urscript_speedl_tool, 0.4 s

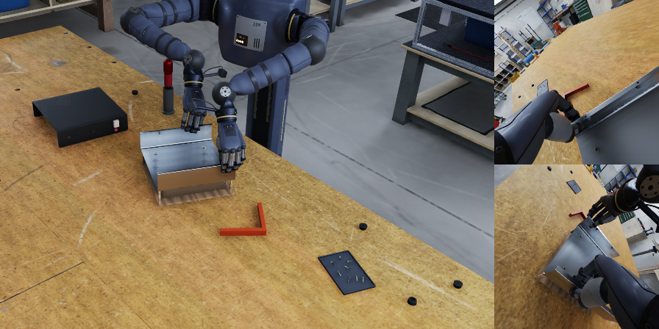R -108 1047 1790, -19 98 1, 32 7 -95, 0, tips 15 40 123, 22 50 125, 5 50 124, -12 51 121, -27 57 108. L -4 1044 1562, -4 100 -5, -31 3 95, 0, tips 15 -42 124, 18 -53 125, 6 -53 125, -13 -53 122, -26 -56 109. Base. Camera 1152, 4 55 84, 100 -6 0

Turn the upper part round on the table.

speedl(in_tool([0.067, 0.041, -0.015, 0.11, 0.04, 0.59]), a=5) # right
rq_move(255) # right
set_thumb([0.000, 0.000, 0.000]) # right
set_index([0.001, -0.003, 0.000]) # right
set_middle([0.000, 0.000, 0.000]) # right
set_ring([0.000, 0.000, 0.000]) # right
set_little([0.000, 0.000, 0.000]) # right
speedl(in_tool([0.079, -0.037, 0.003, -0.06, 0.02, 0.60]), a=5) # left
rq_move(254) # left
set_thumb([0.003, -0.001, -0.002]) # left
set_index([0.000, 0.000, 0.000]) # left
set_middle([0.001, 0.004, -0.002]) # left
set_ring([0.000, 0.000, 0.000]) # left
set_little([0.000, 0.000, 0.000]) # left
set_base([0.000, 0.000, 0.000])
